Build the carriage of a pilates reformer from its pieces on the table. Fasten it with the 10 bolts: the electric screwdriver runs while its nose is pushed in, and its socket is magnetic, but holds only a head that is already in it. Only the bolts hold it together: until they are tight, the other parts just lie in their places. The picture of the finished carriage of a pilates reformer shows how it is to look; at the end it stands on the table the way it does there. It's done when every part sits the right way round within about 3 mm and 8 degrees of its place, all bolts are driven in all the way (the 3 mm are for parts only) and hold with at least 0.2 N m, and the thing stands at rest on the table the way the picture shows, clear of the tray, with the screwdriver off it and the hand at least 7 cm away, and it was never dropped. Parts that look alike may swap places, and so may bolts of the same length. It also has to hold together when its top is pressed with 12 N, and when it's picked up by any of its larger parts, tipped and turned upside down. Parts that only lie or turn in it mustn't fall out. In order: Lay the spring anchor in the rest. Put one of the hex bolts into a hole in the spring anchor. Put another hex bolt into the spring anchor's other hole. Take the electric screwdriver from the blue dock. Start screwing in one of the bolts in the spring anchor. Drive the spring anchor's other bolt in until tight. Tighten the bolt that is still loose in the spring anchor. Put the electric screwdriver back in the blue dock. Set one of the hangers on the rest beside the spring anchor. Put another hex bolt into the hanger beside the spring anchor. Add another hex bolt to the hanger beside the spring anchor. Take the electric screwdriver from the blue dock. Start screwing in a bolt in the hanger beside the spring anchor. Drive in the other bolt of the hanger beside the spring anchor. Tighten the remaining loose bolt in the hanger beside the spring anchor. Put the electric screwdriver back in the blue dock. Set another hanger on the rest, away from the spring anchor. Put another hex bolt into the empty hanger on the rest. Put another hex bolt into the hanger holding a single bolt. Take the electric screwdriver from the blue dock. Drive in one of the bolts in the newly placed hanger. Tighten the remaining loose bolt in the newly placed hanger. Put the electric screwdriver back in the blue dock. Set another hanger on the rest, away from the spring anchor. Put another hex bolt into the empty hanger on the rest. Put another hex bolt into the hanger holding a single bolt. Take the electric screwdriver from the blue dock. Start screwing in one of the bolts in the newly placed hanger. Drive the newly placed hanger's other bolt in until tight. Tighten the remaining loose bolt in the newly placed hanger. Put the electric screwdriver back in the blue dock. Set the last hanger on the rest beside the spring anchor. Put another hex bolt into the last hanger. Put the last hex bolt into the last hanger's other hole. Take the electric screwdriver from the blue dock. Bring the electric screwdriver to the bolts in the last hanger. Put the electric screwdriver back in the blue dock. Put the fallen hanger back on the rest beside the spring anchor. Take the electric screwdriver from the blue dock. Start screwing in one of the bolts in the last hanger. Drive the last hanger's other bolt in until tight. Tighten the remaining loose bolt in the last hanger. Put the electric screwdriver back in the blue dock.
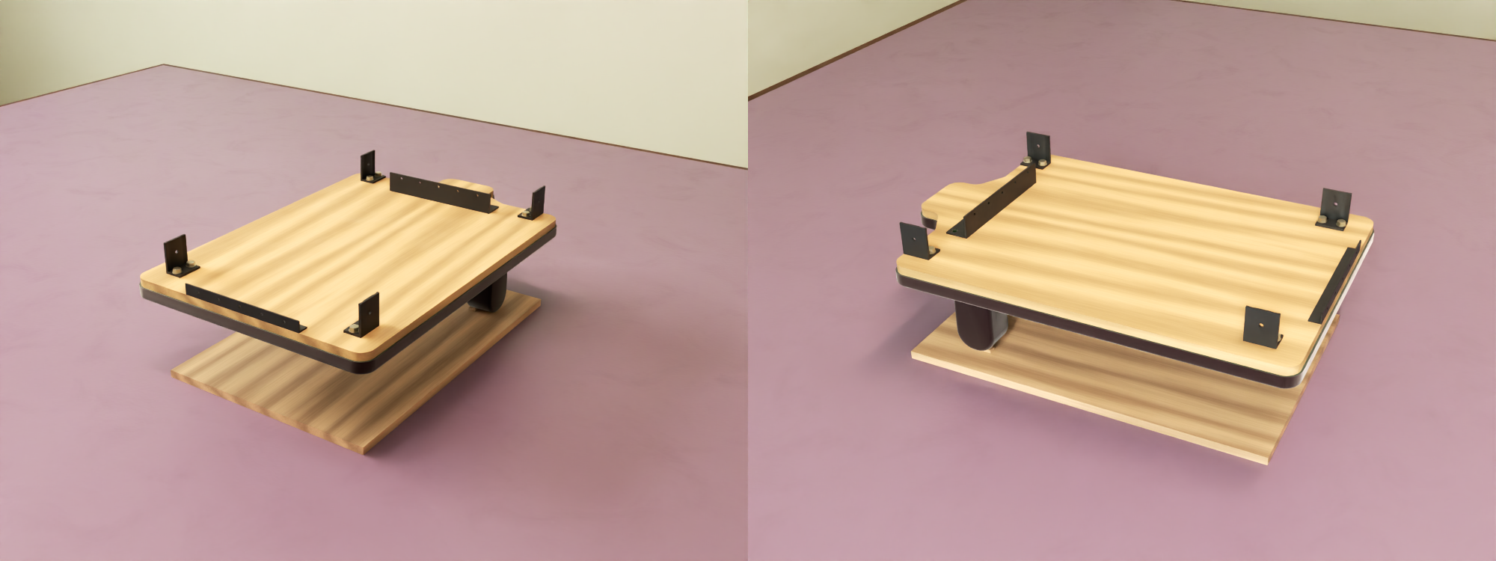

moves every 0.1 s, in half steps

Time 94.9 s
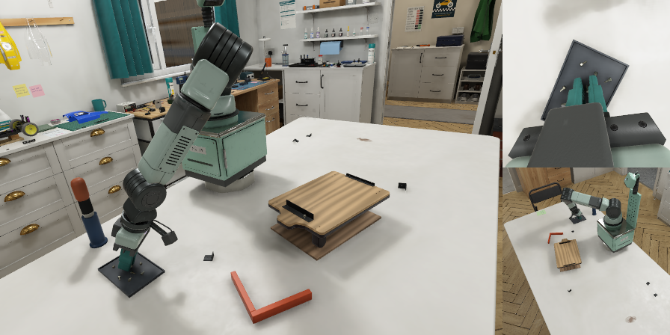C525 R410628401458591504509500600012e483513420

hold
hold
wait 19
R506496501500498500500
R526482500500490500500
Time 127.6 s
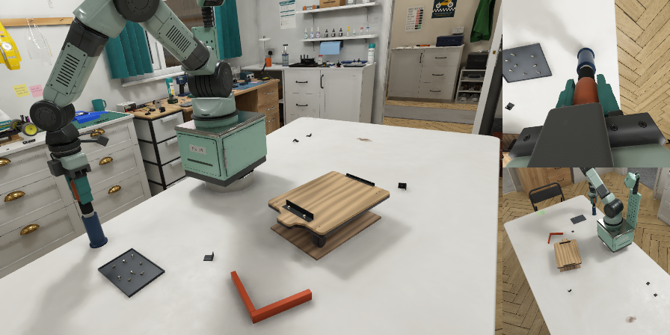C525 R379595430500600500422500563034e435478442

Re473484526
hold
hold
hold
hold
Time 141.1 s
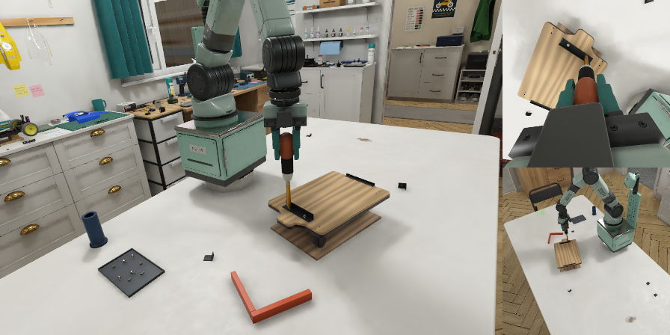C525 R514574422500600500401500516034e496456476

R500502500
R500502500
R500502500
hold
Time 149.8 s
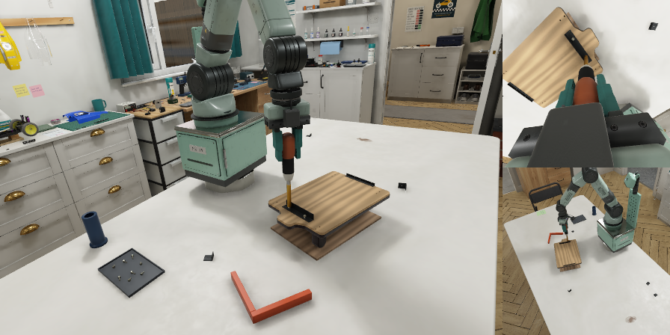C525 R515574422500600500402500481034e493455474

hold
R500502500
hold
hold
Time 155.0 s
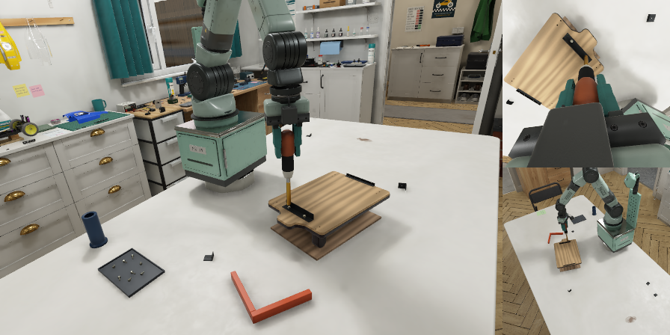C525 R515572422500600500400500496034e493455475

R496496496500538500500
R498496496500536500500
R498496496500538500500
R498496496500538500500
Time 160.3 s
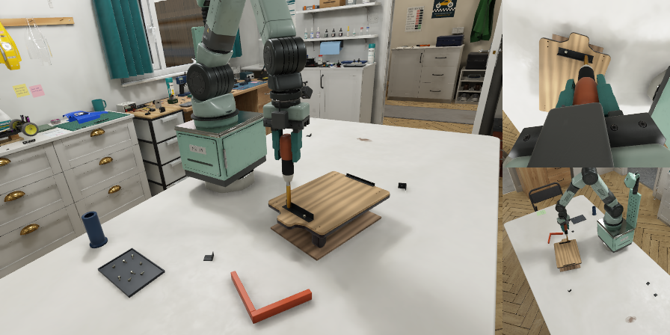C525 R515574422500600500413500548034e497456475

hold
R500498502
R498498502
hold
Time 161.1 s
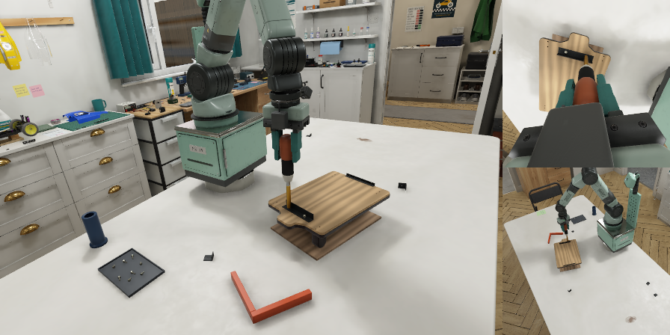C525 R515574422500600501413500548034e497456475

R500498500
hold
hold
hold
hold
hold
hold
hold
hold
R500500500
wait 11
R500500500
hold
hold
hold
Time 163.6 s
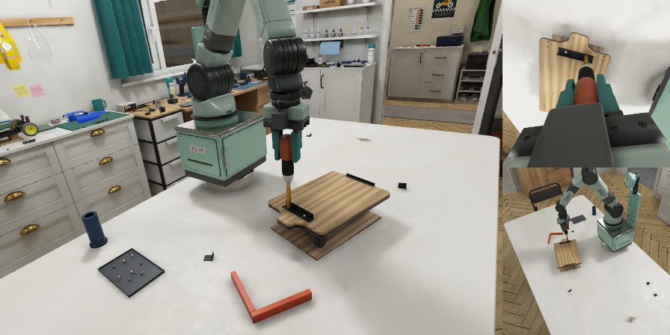C525 R515574422500600501413500548034e497456475

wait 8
R500498502
hold
hold
hold
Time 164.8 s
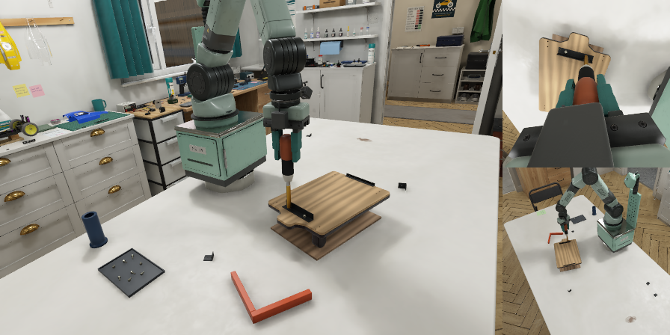C525 R515574422500600500413500548034e497456475

R500500500
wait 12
R500498500
hold
hold
hold
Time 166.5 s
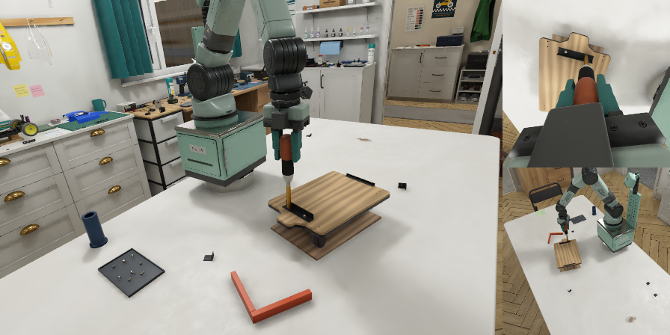C525 R515574422500600500413500548034e497456475

R498500500
hold
hold
R500500500
hold
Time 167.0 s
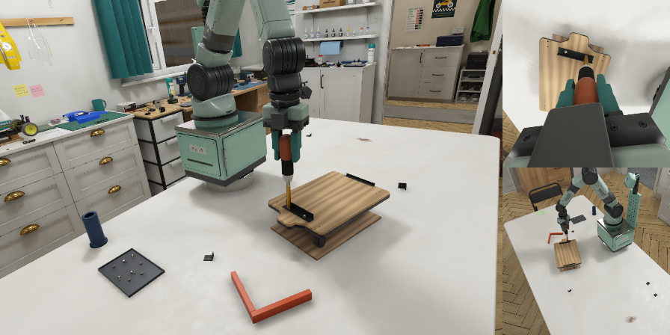C525 R514574422500600500413500548034e496456475

hold
hold
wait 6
R500498502
hold
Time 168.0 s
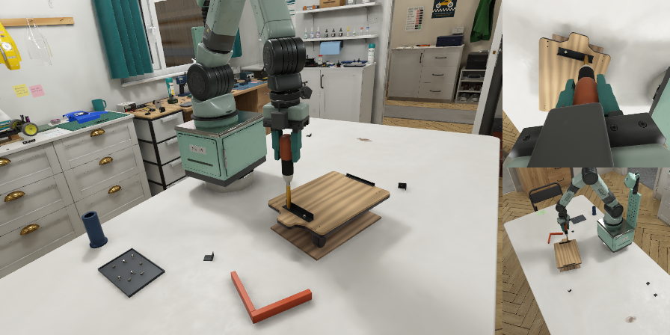C525 R515574422500600500413500548034e497456475

hold
hold
R500500500
hold
hold
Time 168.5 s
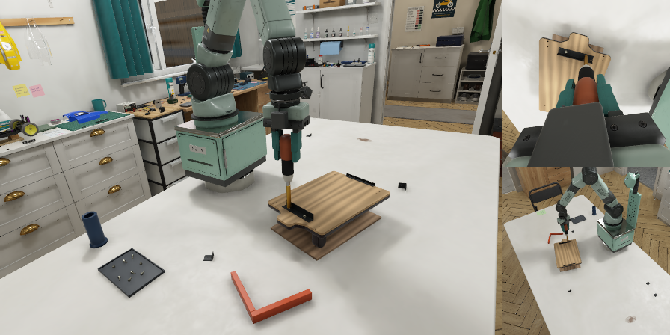C525 R515574422500600500413500548034e497456475

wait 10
R500498500
R498498498
hold
hold
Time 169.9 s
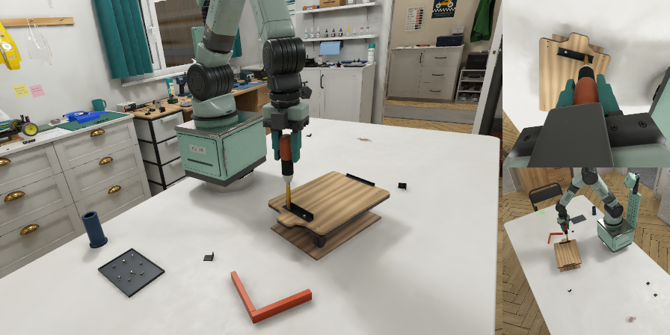C525 R514574422500600501412500548034e496456475

R500500500
hold
hold
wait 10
R500498502
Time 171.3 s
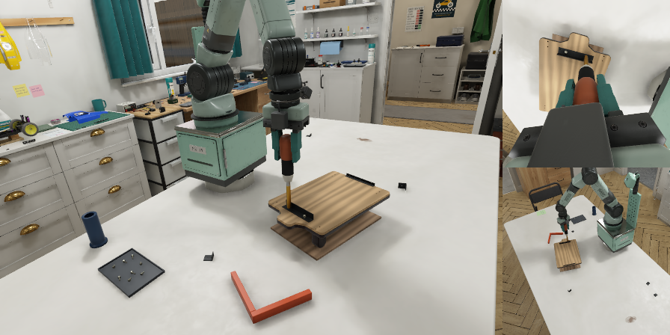C525 R515574422500600501413500548034e497456475

R502498502
hold
hold
R500500500
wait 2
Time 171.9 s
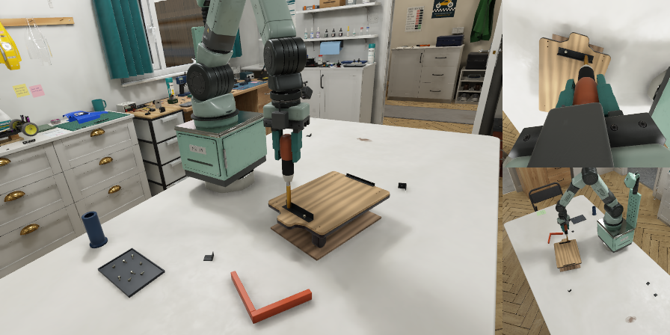C525 R515574422500600500413500548034e497456475

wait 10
R500498500
R498498498
hold
hold
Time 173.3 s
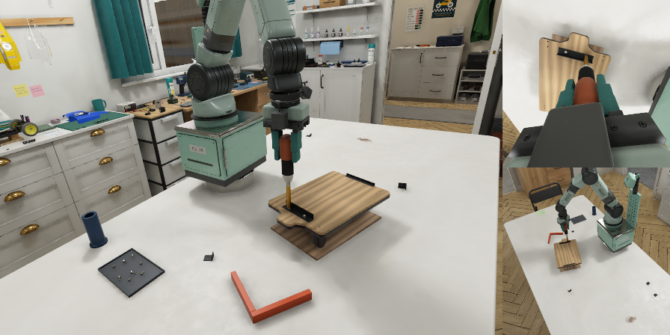C525 R515574422500600501413500548034e497456475

R500500500
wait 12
R500498500
R500498502
hold
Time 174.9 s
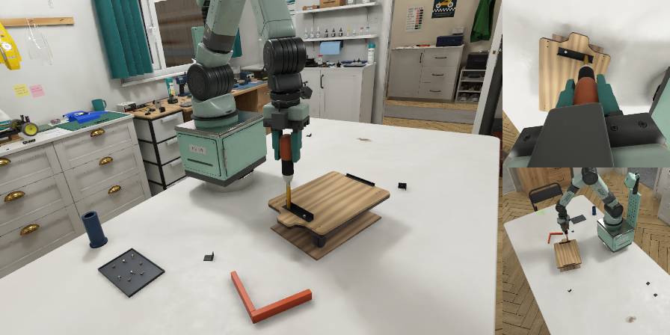C525 R515574422500600500413500548034e497456475

hold
R500500500
hold
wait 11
R500498500
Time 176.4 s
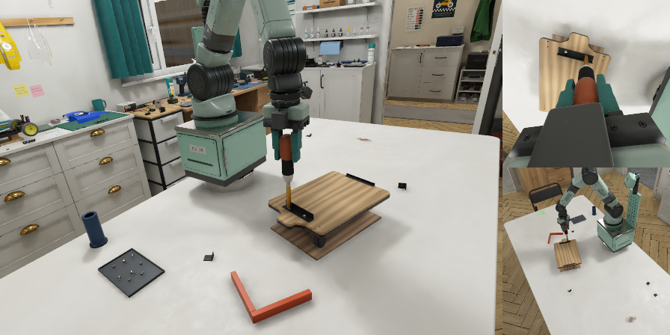C525 R515574422500600500413500548034e497456475

R502498498
hold
hold
R500500500
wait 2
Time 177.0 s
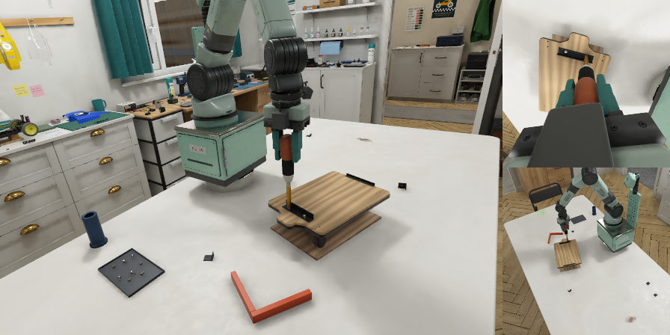C525 R515574422499600501413499548034e497456475

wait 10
R500498500
hold
hold
hold
R500500498
hold
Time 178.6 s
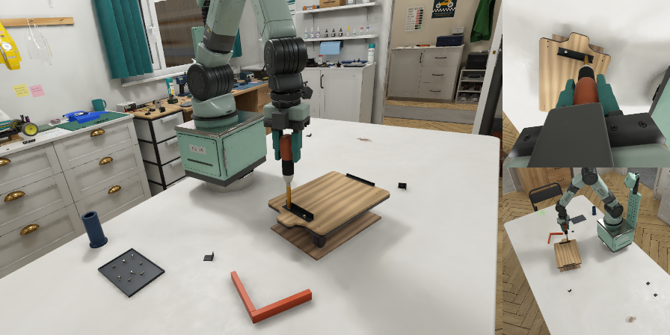C525 R515574422500600501413499548034e497456475

hold
R500500500
hold
hold
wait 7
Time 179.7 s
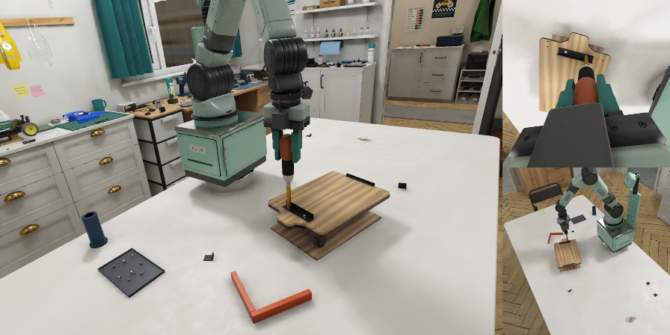C525 R515574422500600501413499548034e497456475

R502498500
hold
hold
R500500500
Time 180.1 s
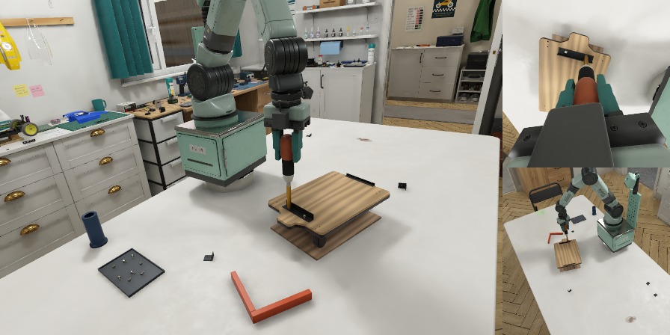C525 R515574422499600501412499548034e497456475

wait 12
R500498500
hold
R498498498
hold
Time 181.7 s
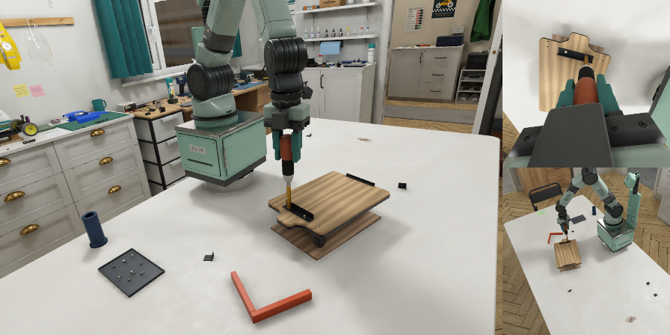C525 R515574422500600500412499548034e497456475

R500500500
R500500500
hold
hold
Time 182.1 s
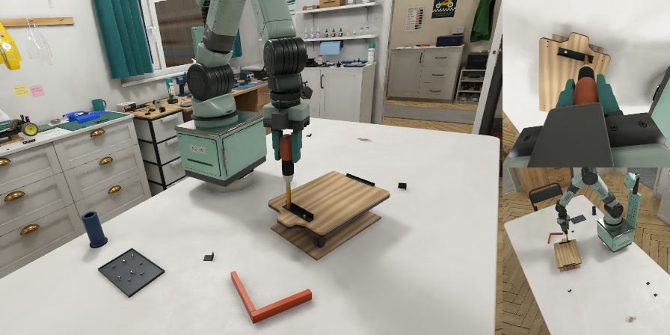C525 R515574422500600501413500548034e497456475

hold
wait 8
R502498502
hold
hold
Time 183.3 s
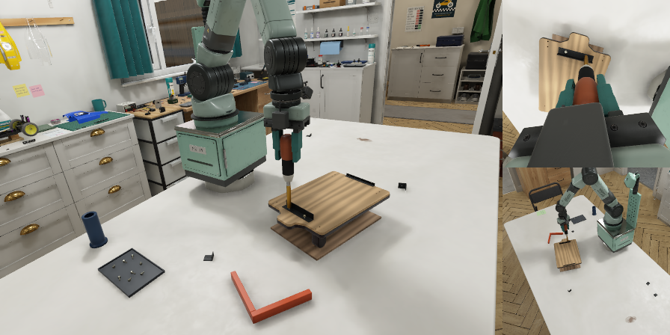C525 R515574422499600500412499548034e497456475

hold
R500500500
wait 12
R500498502
hold
hold
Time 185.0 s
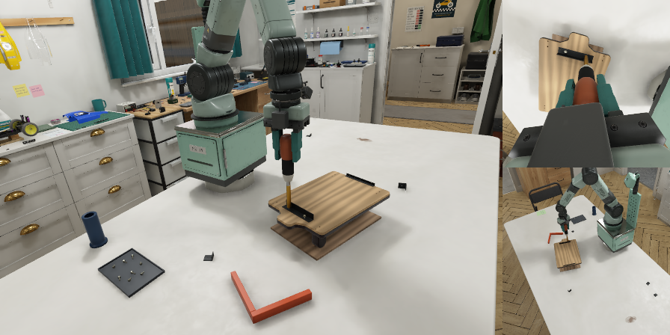C525 R515574422500600500413500548034e497456475

R500500500
hold
hold
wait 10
R500498500
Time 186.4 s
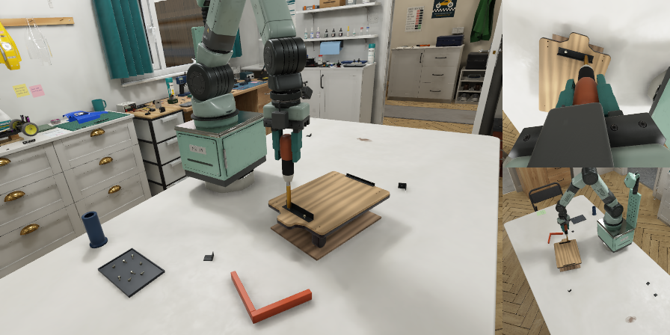C525 R515574422500600500413500548034e497456475

R500498498
hold
hold
hold
R500500500
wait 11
R500498500
R502498500
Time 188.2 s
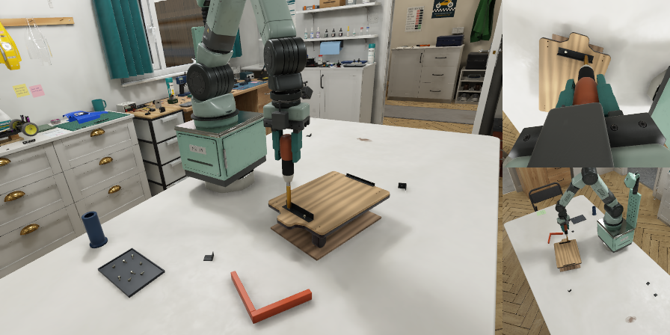C525 R515574422500600501413499548034e497456475

hold
hold
R500500500
hold
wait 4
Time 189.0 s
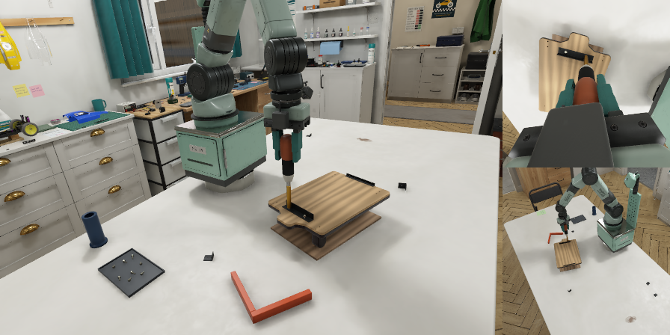C525 R515574422499600500413499548034e497456475

hold
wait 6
R500498502
hold
hold
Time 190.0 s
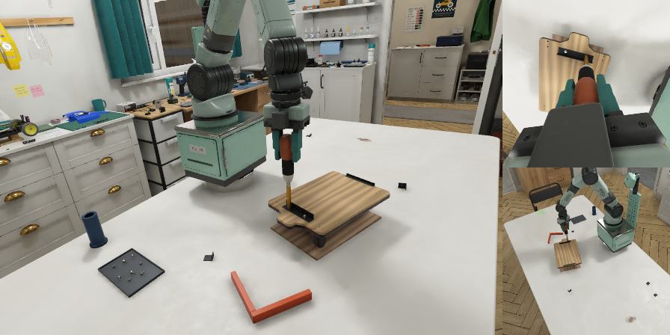C525 R515574422500600500413500548034e497456475

hold
R500500500
hold
hold
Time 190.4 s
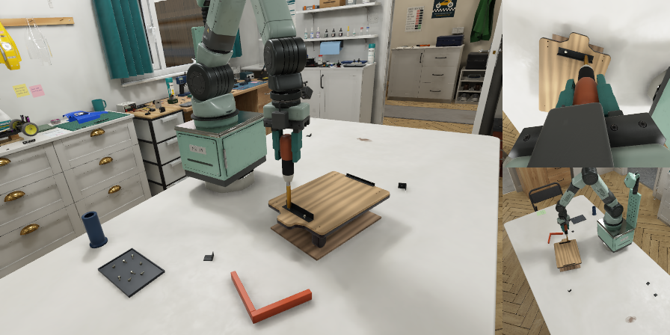C525 R515574422500600500413500548034e497456475

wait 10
R500498500
R500498498
hold
hold
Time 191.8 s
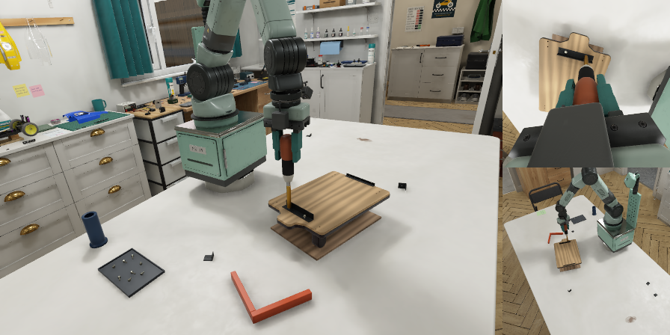C525 R515574422500600501413499548034e497456475

hold
R500500500
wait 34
R500504500
R500510500
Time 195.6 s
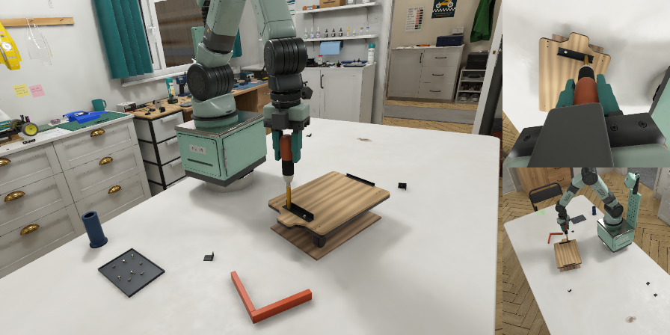C525 R515575422500600501412499548034e497456475

R500512500
hold
R500502502
R500494500
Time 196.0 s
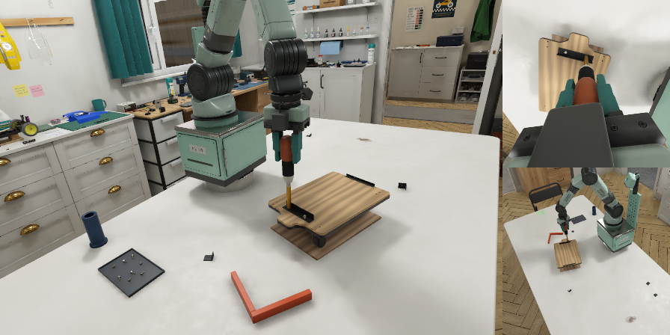C525 R515575422500600500413499548034e497457474

R498494500
R498496500
hold
R500496500
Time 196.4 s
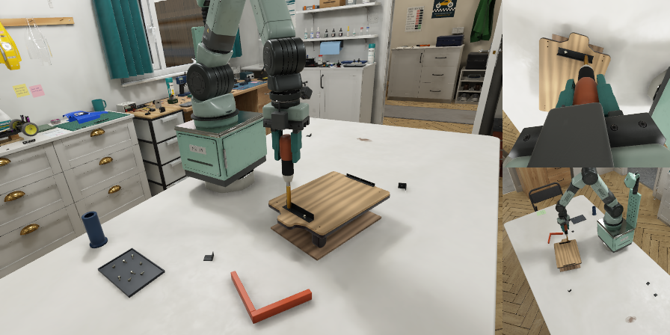C525 R515574422500600500413500548034e497456475

hold
hold
hold
hold
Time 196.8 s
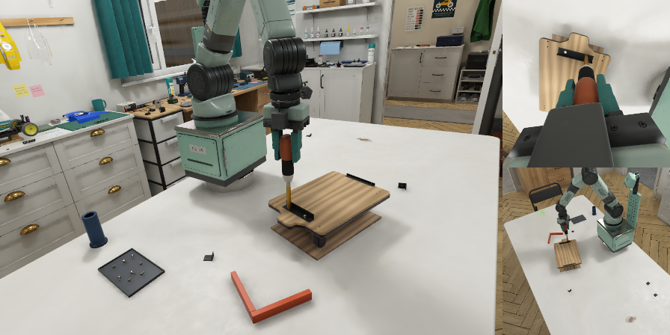C525 R515574422500600500413500548034e497456475

hold
hold
hold
hold
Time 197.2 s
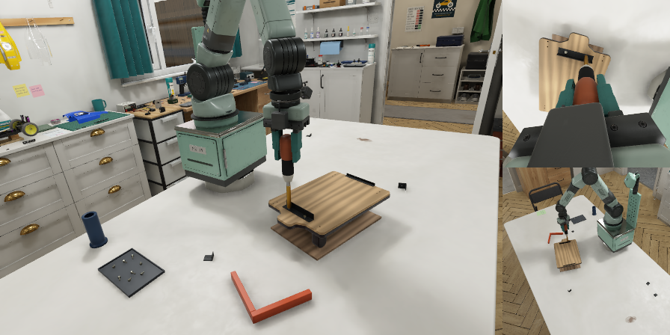C525 R515574422500600500413500548034e497456475

hold
hold
hold
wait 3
R500498500
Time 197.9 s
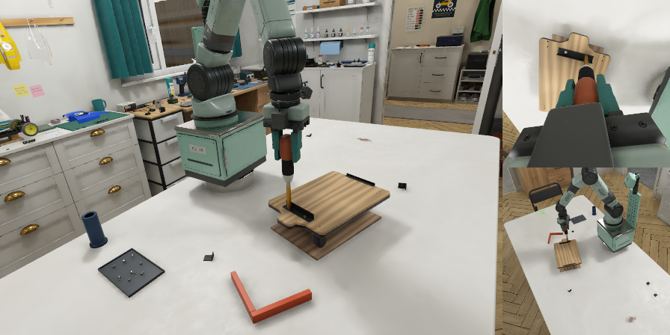C525 R515574422500600501413500548034e497456475

R500504500
R502512500
hold
R500508502
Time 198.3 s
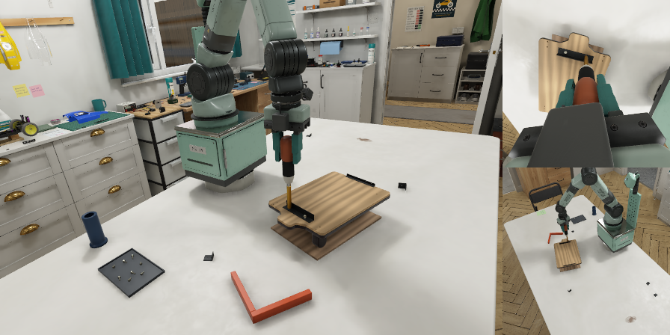C525 R515575422500600501412499548034e497457474

hold
hold
R500498500
R500492500
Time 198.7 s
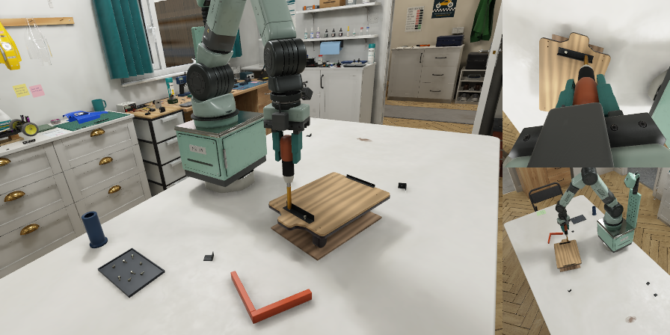C525 R515575422500600500412500548034e497457474

R500494500
hold
hold
R500496500
